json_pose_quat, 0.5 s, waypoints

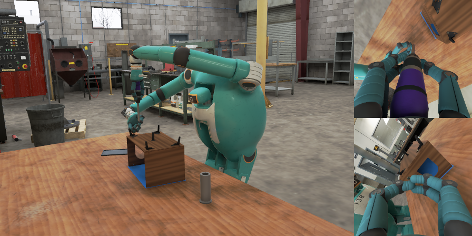R 404 -211 931, 17 97 -17, 61 -24 -76, 0, tips 0 -5 128, 12 4 130, -12 4 130. L 407 -205 1091, 1 -5 -100, 76 64 -2, 21, tips 0 20 144, 12 -19 146, -12 -17 146. Base. Camera 1099 1338 1319, -51 -84 -20, -85 52 -3
{"right": {"position": [0.404, -0.211, 0.931], "rotation": [0.584, -0.739, -0.196, -0.272], "gripper": 0.000, "thumb": [0.000, -0.005, 0.128], "index": [0.012, 0.004, 0.130], "middle": [-0.012, 0.004, 0.130]}, "left": {"position": [0.407, -0.205, 1.091], "rotation": [0.014, 0.421, 0.907, -0.020], "gripper": 0.021, "thumb": [0.000, 0.020, 0.144], "index": [0.012, -0.019, 0.146], "middle": [-0.012, -0.017, 0.146]}, "base": [0.000, 0.000, 0.000]}

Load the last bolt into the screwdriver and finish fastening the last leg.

{"right": {"position": [0.395, -0.193, 0.940], "rotation": [0.653, -0.690, -0.156, -0.270], "thumb": [0.000, -0.002, 0.126], "index": [0.012, 0.001, 0.129], "middle": [-0.012, 0.001, 0.129]}, "left": {"position": [0.407, -0.204, 1.092], "rotation": [0.017, 0.425, 0.905, -0.023], "gripper": 0.006, "thumb": [0.000, -0.009, 0.130], "index": [0.012, 0.007, 0.133], "middle": [-0.012, 0.003, 0.137]}}
